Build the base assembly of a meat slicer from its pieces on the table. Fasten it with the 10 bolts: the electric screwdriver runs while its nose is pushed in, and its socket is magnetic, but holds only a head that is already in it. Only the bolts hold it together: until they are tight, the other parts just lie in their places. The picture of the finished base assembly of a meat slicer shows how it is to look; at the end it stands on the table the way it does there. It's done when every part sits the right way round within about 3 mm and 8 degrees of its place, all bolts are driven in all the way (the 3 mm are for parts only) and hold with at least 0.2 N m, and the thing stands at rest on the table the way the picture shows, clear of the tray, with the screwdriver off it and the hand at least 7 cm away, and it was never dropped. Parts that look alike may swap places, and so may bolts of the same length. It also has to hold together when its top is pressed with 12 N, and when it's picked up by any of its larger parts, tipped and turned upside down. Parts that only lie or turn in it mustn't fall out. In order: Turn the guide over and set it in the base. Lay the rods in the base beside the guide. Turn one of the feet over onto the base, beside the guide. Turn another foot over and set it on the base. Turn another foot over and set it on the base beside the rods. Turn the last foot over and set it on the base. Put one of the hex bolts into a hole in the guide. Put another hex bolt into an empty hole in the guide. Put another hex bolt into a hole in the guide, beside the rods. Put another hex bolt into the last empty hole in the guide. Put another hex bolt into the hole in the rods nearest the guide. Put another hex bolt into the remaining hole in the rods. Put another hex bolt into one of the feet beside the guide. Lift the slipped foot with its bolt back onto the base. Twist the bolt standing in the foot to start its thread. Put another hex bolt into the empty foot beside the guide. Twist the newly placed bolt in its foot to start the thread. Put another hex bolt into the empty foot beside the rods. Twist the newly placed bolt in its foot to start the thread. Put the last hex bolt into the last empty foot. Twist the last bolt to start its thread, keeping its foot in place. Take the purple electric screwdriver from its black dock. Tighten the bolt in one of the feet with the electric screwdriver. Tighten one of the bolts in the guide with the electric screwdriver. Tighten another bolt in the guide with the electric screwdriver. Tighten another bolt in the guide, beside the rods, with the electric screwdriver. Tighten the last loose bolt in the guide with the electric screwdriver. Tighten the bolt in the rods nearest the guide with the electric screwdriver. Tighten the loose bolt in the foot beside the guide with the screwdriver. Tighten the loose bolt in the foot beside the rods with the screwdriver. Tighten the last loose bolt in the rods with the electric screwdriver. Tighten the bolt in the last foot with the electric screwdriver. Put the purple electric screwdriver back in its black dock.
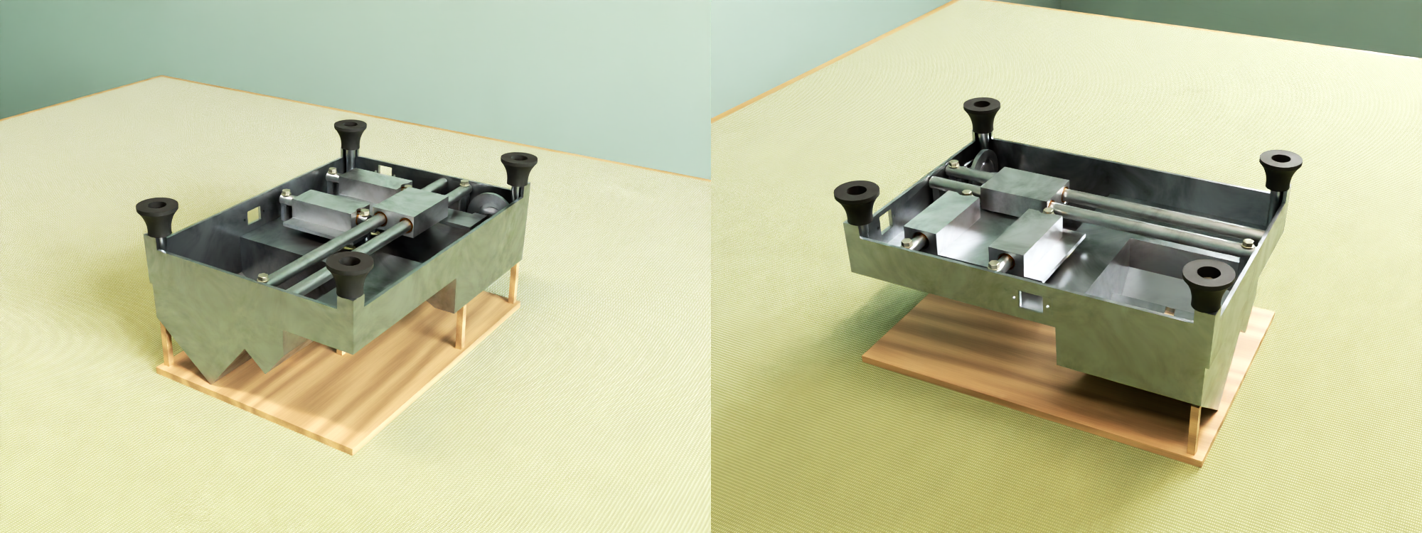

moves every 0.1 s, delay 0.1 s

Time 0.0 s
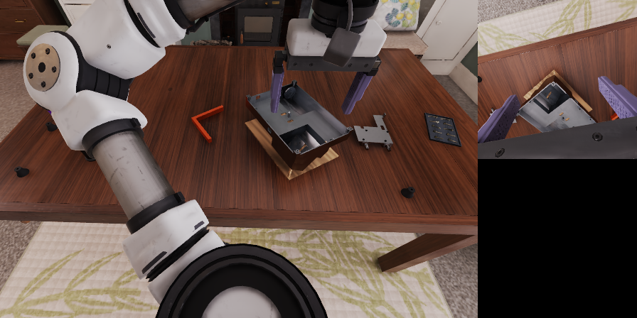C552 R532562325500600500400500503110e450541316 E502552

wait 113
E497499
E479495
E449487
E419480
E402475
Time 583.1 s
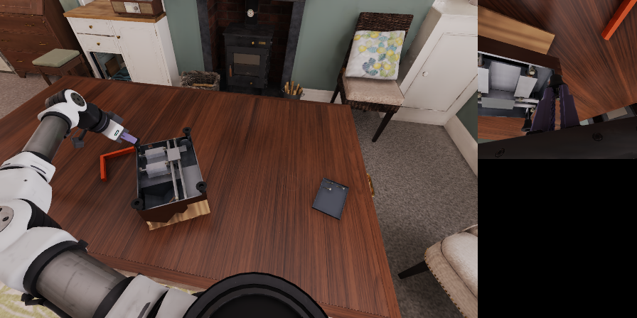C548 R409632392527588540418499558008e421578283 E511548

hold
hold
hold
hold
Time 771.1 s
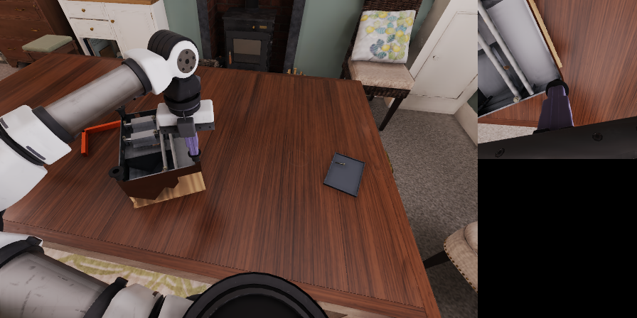C548 R474598346500600499600500494000e421555275 E511548

R500502500500551500500
R500502500500551500500e499502500
R499502501500551500500e500499499
R499502500500551500500
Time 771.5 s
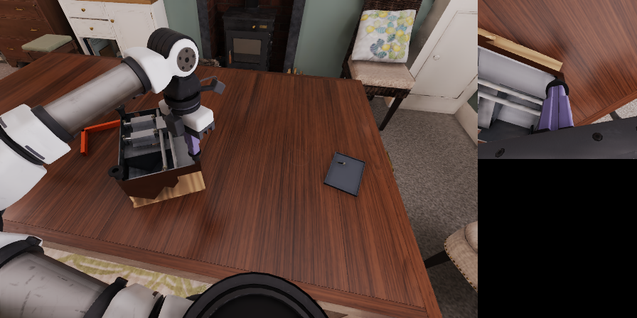C548 R474597346500600500569500427000e421554274 E511548

R500501500500551500500e500500499
R500501500500552500500e500498499
R500501500500552500500e500497499
R500501500500551500500e500498500
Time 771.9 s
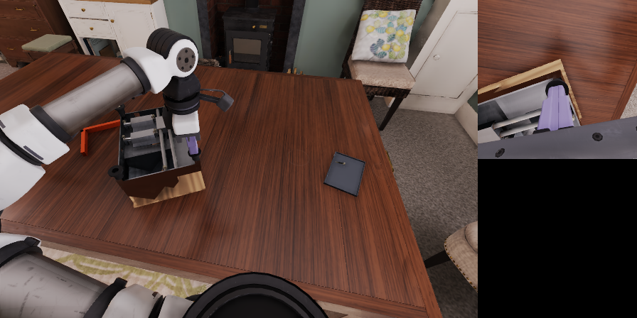C548 R474598346499600500490500400000e421555274 E511548

R500502500500550500500
R500502500500551500500e501500500
R500502501499551500500e501499500
R500502500499551500500e500503502
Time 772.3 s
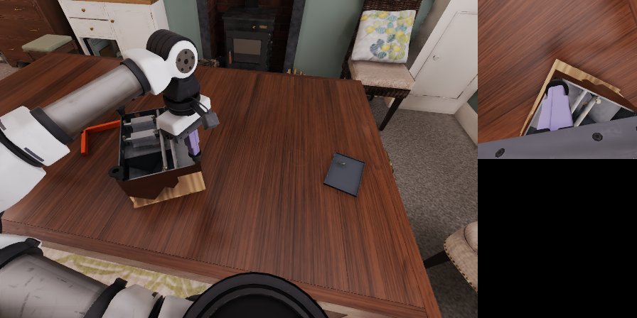C548 R474597346500600500425500434000e421554274 E511548

R501501500500551500500e500499500
R501501500500551500500
R500501500500551500500e499511504
R500501500500551500500
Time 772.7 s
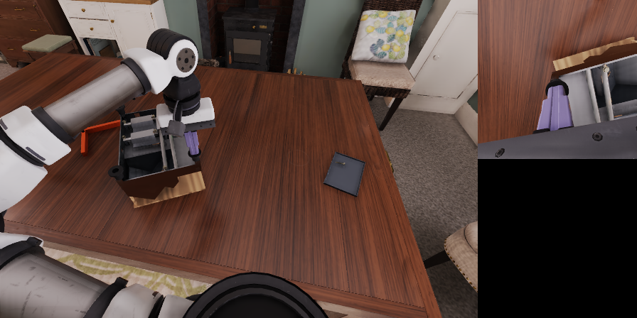C548 R474597345500600500400500494000e420557275 E511548

R500501500500546500500
R500501500500536500500
R501501500500524500500
R501501500500511500500
